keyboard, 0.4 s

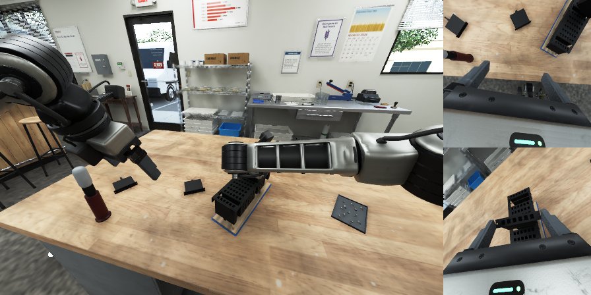R 107 278 430, 37 54 75, 78 25 -57, 93. L -197 187 275, 10 91 41, 93 6 -36, 108. Base. Camera 476, 0 45 89, 100 0 0

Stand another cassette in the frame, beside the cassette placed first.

R> a1 f5 w1 x13
